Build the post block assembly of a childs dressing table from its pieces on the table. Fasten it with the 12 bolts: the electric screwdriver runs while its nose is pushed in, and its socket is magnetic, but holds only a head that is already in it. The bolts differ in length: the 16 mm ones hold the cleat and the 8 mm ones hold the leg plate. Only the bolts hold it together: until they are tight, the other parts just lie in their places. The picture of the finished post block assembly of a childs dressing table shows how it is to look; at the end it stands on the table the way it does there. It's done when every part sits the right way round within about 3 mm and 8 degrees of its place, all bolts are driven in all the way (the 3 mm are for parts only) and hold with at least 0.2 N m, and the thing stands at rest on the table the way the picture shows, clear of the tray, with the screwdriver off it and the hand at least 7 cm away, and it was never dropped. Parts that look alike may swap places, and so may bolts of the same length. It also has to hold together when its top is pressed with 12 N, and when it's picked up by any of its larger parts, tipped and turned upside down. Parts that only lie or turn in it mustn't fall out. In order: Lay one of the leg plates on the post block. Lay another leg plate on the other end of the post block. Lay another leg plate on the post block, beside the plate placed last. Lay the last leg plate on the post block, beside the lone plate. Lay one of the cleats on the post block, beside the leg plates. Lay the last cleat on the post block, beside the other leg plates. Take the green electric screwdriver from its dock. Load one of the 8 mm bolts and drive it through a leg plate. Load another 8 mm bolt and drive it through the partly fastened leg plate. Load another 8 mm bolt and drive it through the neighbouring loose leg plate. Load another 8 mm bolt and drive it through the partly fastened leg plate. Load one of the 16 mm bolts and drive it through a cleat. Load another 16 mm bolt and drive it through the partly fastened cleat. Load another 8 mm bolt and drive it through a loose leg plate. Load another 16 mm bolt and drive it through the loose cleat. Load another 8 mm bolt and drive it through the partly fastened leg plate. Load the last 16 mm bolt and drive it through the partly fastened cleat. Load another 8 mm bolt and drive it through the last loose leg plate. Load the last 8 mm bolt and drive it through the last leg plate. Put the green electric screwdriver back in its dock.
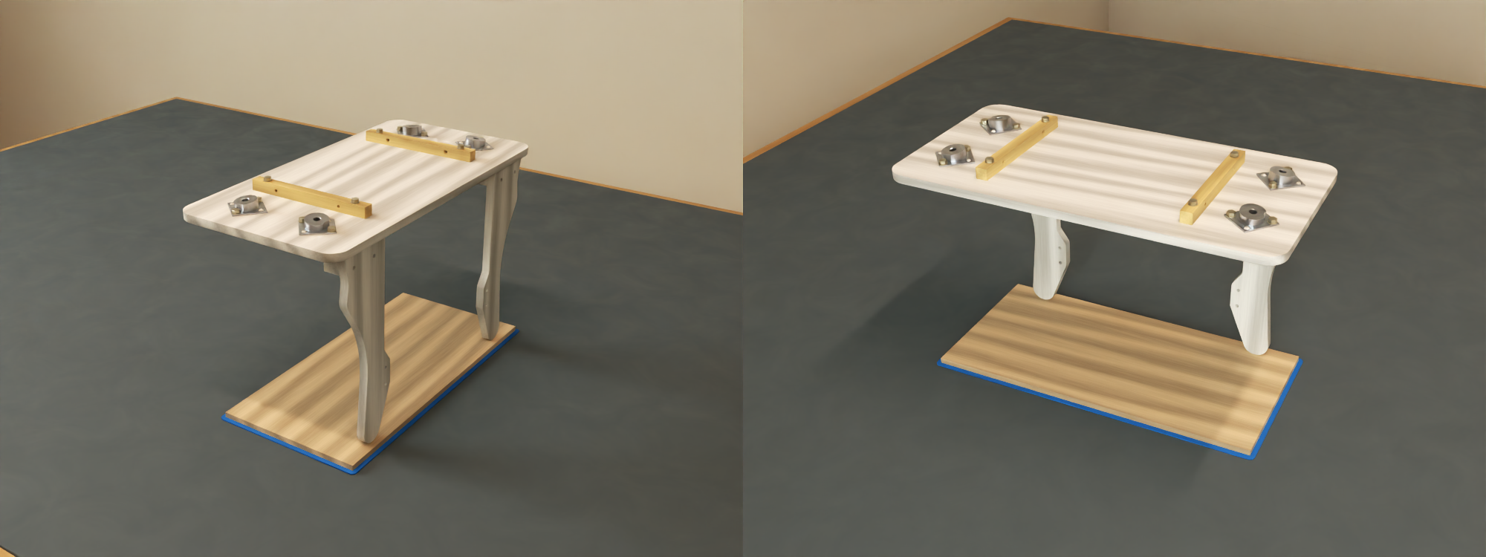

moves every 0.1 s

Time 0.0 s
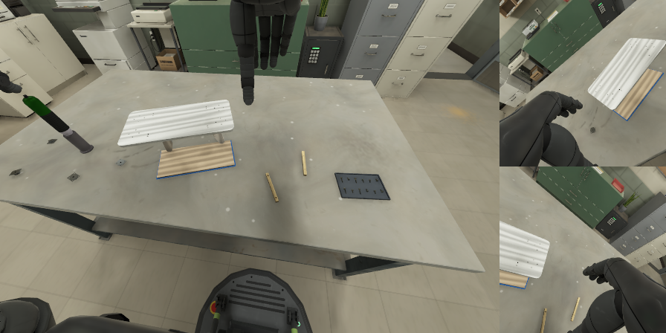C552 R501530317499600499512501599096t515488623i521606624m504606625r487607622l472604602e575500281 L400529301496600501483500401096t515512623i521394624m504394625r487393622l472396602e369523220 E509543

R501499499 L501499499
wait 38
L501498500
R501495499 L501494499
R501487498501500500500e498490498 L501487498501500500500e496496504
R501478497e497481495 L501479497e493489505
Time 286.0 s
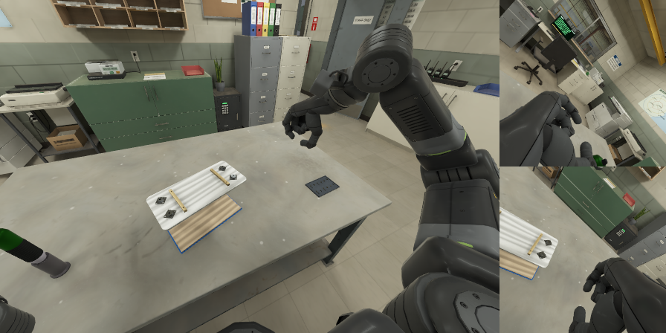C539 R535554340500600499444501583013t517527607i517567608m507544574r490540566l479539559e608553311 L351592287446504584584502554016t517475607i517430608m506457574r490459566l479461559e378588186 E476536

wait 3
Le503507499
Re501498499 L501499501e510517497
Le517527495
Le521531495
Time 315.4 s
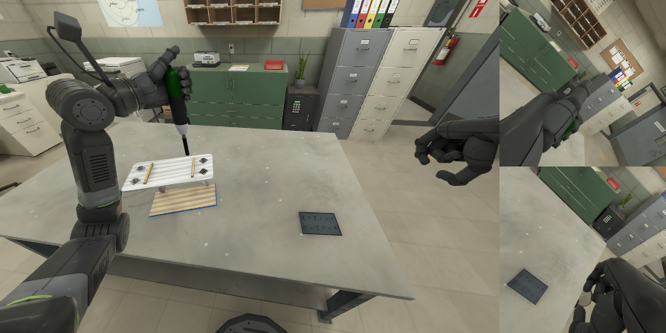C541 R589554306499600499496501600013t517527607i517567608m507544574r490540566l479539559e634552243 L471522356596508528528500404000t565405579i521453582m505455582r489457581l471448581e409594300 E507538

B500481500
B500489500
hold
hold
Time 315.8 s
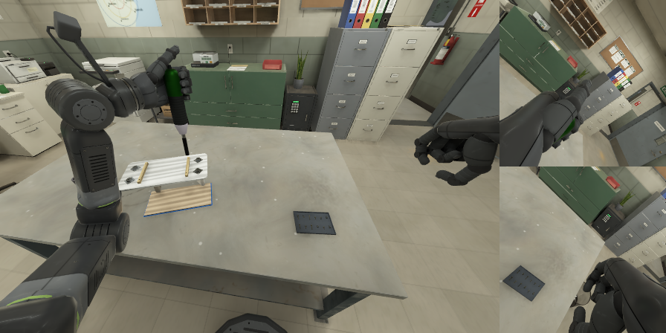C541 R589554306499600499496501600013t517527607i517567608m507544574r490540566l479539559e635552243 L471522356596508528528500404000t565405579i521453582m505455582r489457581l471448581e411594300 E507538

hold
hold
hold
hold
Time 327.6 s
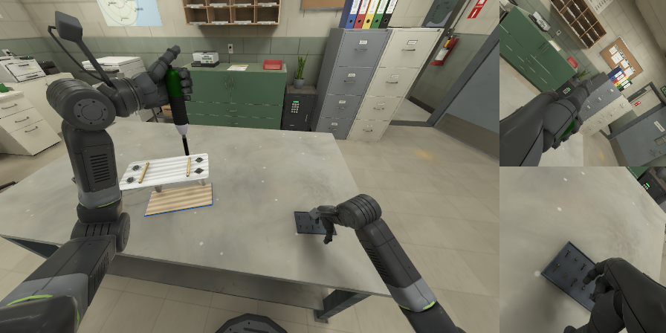C541 R565640323499598478497522598046t515504623i515589624m507544574r490540566l479539559e597619248 L472522356596508528528500404000t565405579i522454582m505456581r489458580l470449580e412594300 E507538

hold
hold
hold
R500500499
R500503499
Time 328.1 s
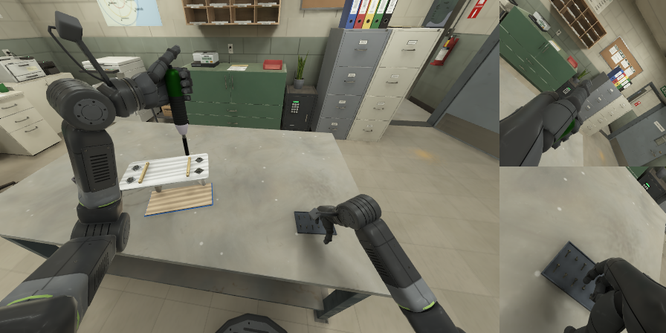C541 R565641323499598478497521598047t515504623i515590624m507544574r490540566l479539559e597619248 L472522356596508528528500404000t565405579i522454582m505456581r489458580l470449580e412594300 E507538

R500506499
R501509499
R501508499
R502506498
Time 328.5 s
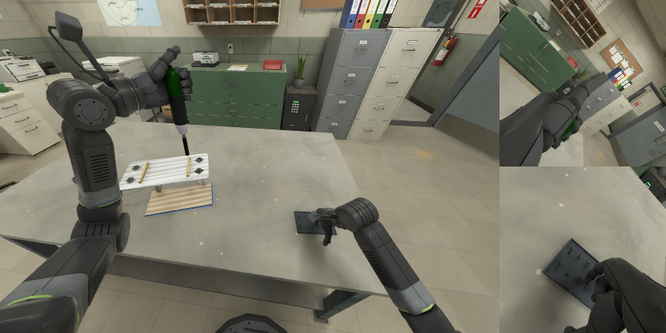C541 R565644323499598478497522598047t515504623i515590624m507544574r490540566l479539559e597620246 L472522356596508528528500404000t565405579i522454582m505456581r489458580l470449580e412594300 E507538

R503502497
R504501496
R505499496
R506499496
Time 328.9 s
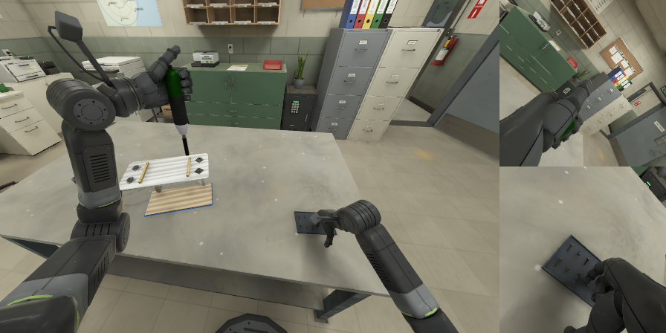C541 R567645322499598478497521598047t515504623i515590624m507544574r490540566l479539559e598620245 L472522356596508528528500404000t565405579i522454582m505456581r489458580l470449580e412594300 E507538

R506499497
R505499497
R503498498
R500497499
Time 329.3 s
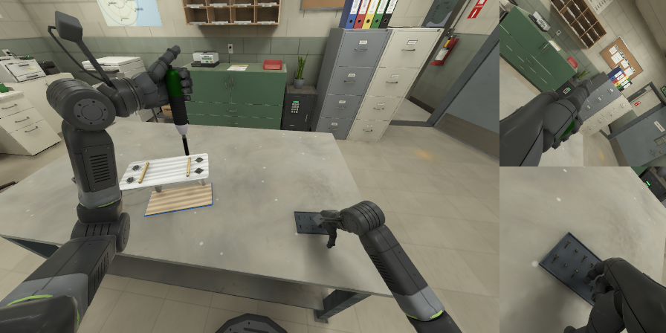C541 R568645321499598478497522598047t515504623i515590624m507544574r490540566l479539559e599620244 L472522356596508528528500404000t565405579i522454582m505456581r489458580l470449580e412594300 E507538

R499493499
R498487499500501500500
R500486501501505499500
R501489504502511498500i500499499
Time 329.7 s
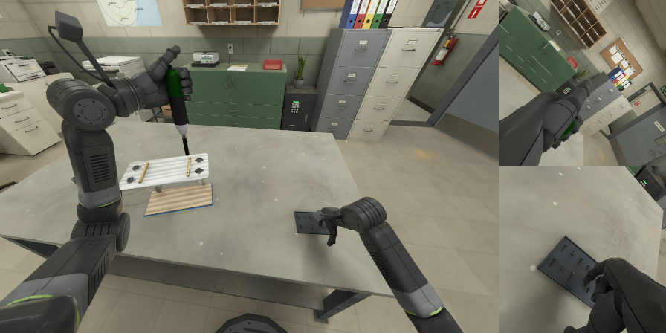C541 R568641321499598479501521598047t515504623i515590624m507544574r490540566l479539559e599619245 L472522356596508528528500404000t565405579i522454582m505456581r489458580l470449580e412594300 E507538

R503495507504518497500t500504496i500493491
R504501509505524496500t501509488i501488484
R504506510506528495500t501511484i501490486
R504508511506530494500t501511488i501491493
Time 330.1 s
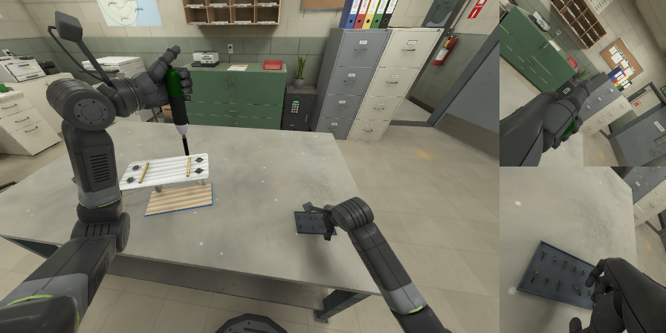C541 R568642326499599486534514593030t516515609i516576608m507544574r490540566l479539559e594622247 L472522356596508528528500404000t565405579i522454582m505456581r489458580l470449580e412594300 E507538

R504507511506530494500t501511494i501491498
R504507511506529494500t501510498i501488500
R504506510506526494500t501510500i500495500
R503505508505520495500i501495500
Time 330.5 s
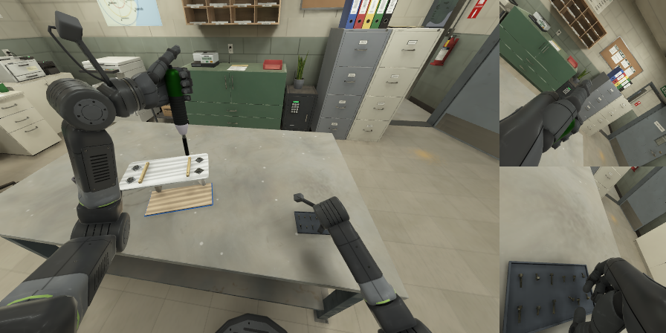C541 R569646332502600494567503575012t517528607i517566608m507544574r490540566l479539559e584625251 L472522356596508528528500404000t565405579i522454582m505456581r489458580l470449580e412594300 E507538

R502502504503513497500i501495500
Rt501505500
Rt500498499i500497499
Rt500505496i501491496m500500497r500500498l500500498
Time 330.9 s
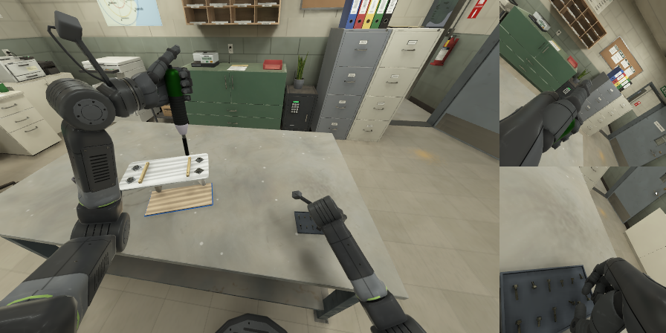C541 R569646333504600495572501569006t518531606i518560607m507544574r490540566l479539559e581625253 L472522356596508528528500404000t565405579i522454582m505456581r489458580l470449580e412594300 E507538

Rt501512493i503485492r500500497
Rt502517492i503484491m500500497r500500497l501500497
Rt502512495i502492496m500500497r500500497
Rt499495503i498509505m500500502r500500502l500500502
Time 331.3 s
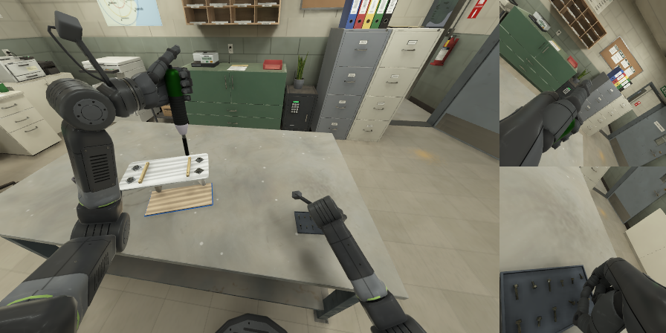C541 R569646333504600495572501569000t518540603i520551604m507544570r490540562l479539556e581625253 L472522356596508528528500404000t565405579i522454582m505456581r489458580l470449580e412594300 E507538

Rt499494503r500501503
Rt499494504l500500502
Rt500497502m499500502r500500502l500500501
Rt500499501
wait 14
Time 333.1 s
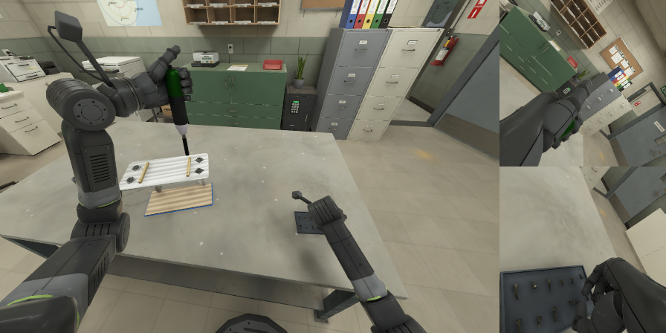C541 R569646333504600495572501569003t517534607i518560608m506543574r490540566l479539559e581625253 L472522356596508528528500404000t565405579i522454582m505456581r489458580l470449580e412594300 E507538

R500500500500498500500
R500503500500493500500
R499507501500488500500
R498510501500484500500
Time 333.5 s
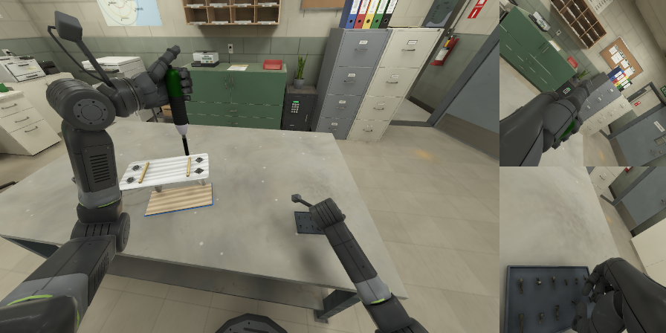C541 R568648333504600495564501577003t517534606i518560608m506543574r490540566l479539559e583625251 L472522356596508528528500404000t565405579i522454582m505456581r489458580l470449580e412594300 E507538

R498512501500484500500
R499511500
R500508500501496501500
R500505499
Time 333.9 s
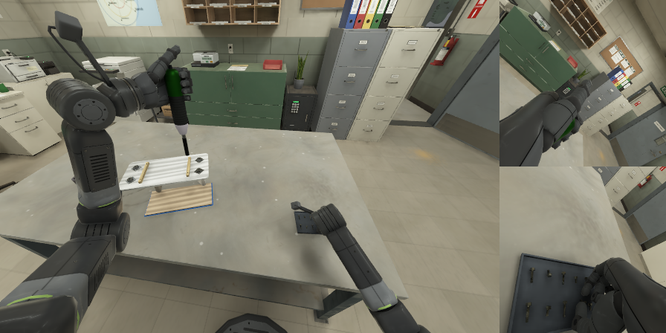C541 R568652333505600496554501584003t517534606i518560608m506543574r490540566l479539559e586625248 L472522356596508528528500404000t565405579i522454582m505456581r489458580l470449580e412594300 E507538

Lr500501496
R501500499500500500500
Re503498501
Ll501501499
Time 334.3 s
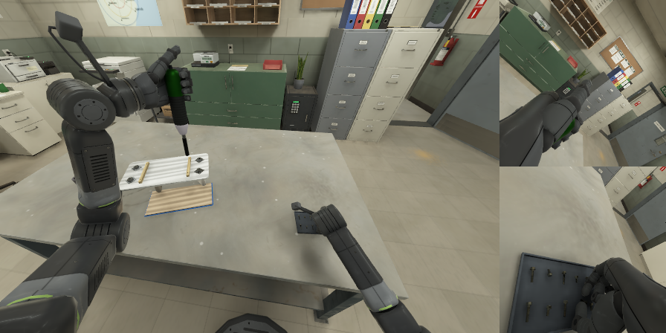C541 R568653333505600496554501584002t517534606i518559607m506543574r490540566l479539559e586625248 L472523357596508528528500404000t565405579i522454582m505456581r489458580l470449580e412594300 E507538

Ri499501501
hold
Rt501501499 Lm500500495
Rt500504498i500498499m500500499r500500499l500500499 Ll500501498
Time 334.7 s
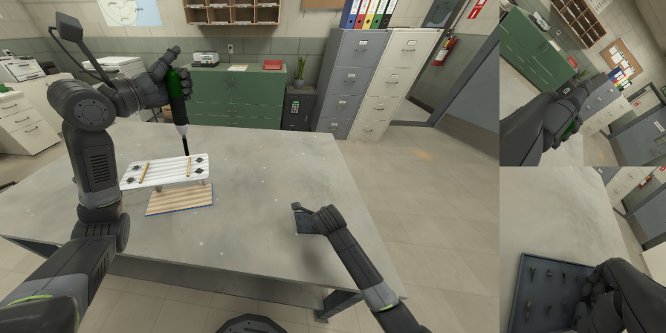C541 R568653333504600496554501584002t517534606i518559607m506543574r490540566l479539559e587625248 L472523356596508528528500404000t565405579i522454582m505456581r489459580l471450580e412594300 E507538

R500501499t501505498i501496498m500500497r500500497l500500497
hold
Rt500501500i500498500m500500497r500500497l501500497 Lm500500494
Rt500501500m500500497r500500497l501501498
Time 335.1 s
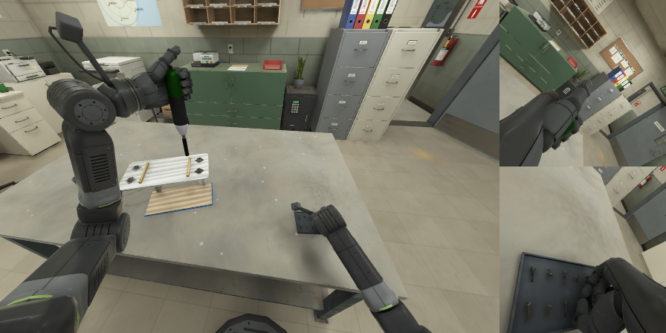C541 R568653333505600496554501584000t518538605i519556606m506543570r490540563l479539556e587625248 L472523356596508528528500404000t565405579i522454582m505457581r489459580l471450580e412594300 E507538

Rt500501500i500499501m500500497r500500497l500501498
Rt500502499i500498500m500500497r500500497l500500498 Lr500501496
Rt500501500i500499500m500500497r500501497l500500498
Rt500502500i500498500m500500497r500501497l500501498
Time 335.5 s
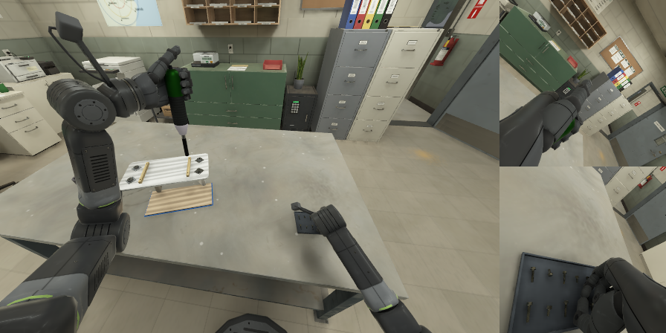C541 R568653333504600496554501584000t518540604i519554606m506544566r490541559l479540553e587625248 L472523356596508528528500404000t565405579i522455582m505457581r489459579l471450580e412594300 E507538

R501501498t500502500m500500497 Li500500495
Ri500498500r500501498l500501499 Ll500501499
Rt500502499m500501498l500501499
Rr500501499
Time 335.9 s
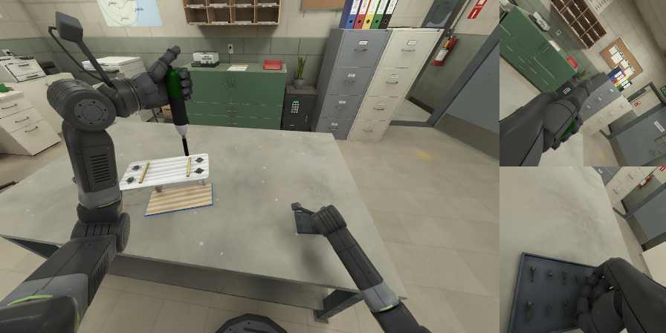C541 R568653333504600497554501584000t518540605i519554606m506544563r490542557l479542551e587625248 L472523356596508528528500404000t565405579i522455581m505457580r489459579l471450580e412594300 E507538

Rm500501499r500501499
hold
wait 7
Re464516491
Rt500503499i500497500
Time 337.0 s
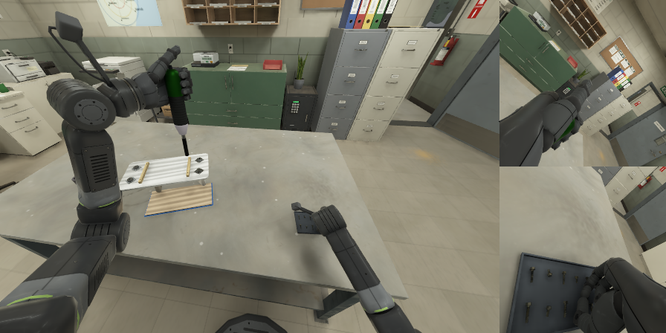C541 R568653333504600497554501584000t518540605i519554606m506545563r490543556l479542551e583627247 L472522356596508528528500404000t565405579i522455581m505457580r489459579l471450580e412594300 E507538

R500500498t500504498i500497499
hold
R501500499t500505498i501496498
hold
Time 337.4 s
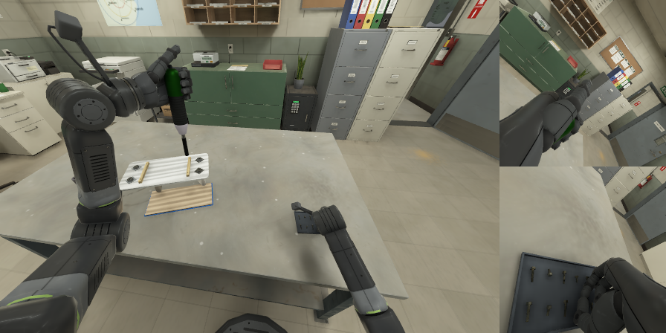C541 R568653333504600496554501584000t518541605i519554606m506545563r490543556l479542551e578629246 L472522356596508528528500404000t565405579i522455581m505457580r489459579l471450580e412594300 E507538

hold
hold
hold
hold
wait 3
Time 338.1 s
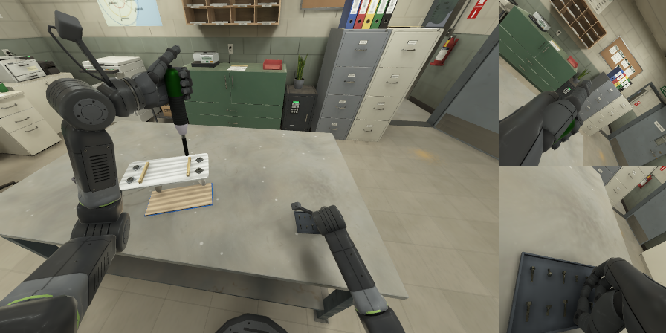C541 R568653333504600496554501584000t518541605i519554607m506545563r490543556l479542551e578629246 L472522356596508528528500404000t565405579i522455581m505457580r489459579l471450580e412594300 E507538

Rt500504498e488504498
R500499499t500502499i500497499
R500498499i500498499
R501497499t500501500m500500501
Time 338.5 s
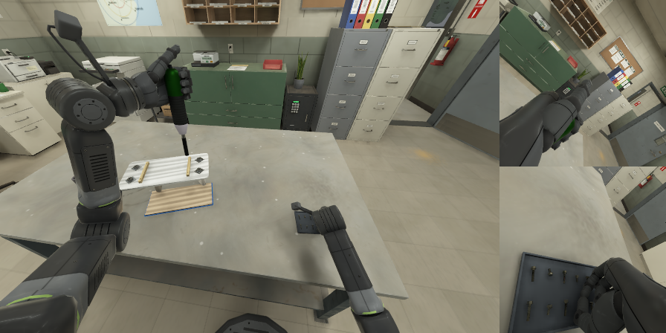C541 R568653333504600496554501584000t518541605i519554607m506545563r490543556l479542551e575630245 L472522356596508528528500404000t565405579i522455581m505457580r489459579l471450580e412594300 E507538

R501495499m500500502r500500501l500499501
R501495499i500499500r500499502l500499502
Rm500499503r500499502
Rt500500499r500499502l500499502
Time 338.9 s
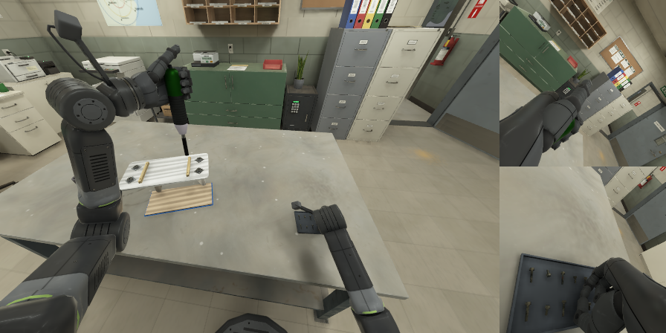C541 R568651333505600496554501584000t518541606i519554607m506544566r490542558l478541553e575630245 L472522356596508528528500404000t565405579i522455581m505457580r489459579l471450580e412594300 E507538

Rt500501500i500498499m500500502r500500502
Rm500500502
Rt500501500l501500501
R501498499r500500501 L505499498500501501500
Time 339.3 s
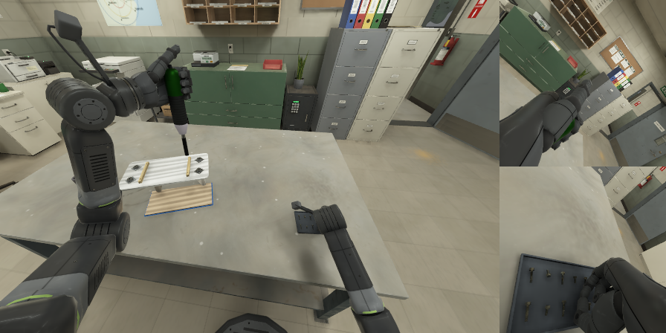C541 R568651333505600496554501584000t518541606i519554607m506544568r490542560l479540554e575630246 L472522356596508528528500404000t565405579i522455581m505457580r489459579l471450580e412594300 E507538

R500495499m500500501 L512502496500503501500
R500490499500499500500l500500501 L525505493500506501500
R500485500500498499500 L539509490500509501500
R499480501499494497500 L550512488500512501500
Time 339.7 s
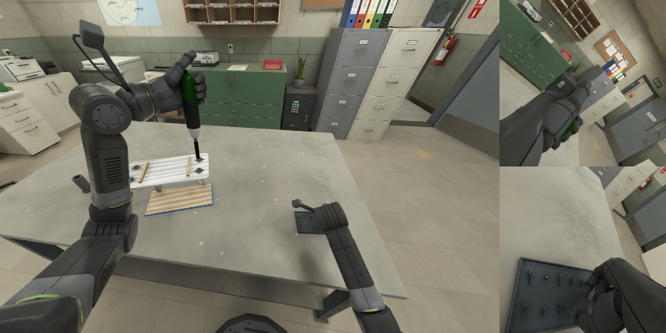C541 R568647333506600496553500585000t518541606i519554607m506543568r490542561l479540555e575629247 L483525354598508519519500402000t565405579i522455581m505457580r489459579l471450580e416595300 E507538

R497479503498490494500 L554514487499513501500
R494479504496485491500 L555514486499513501500
R492479505495481489500 L555514486500513501500
R491478506496479487500 L555514486500514501500
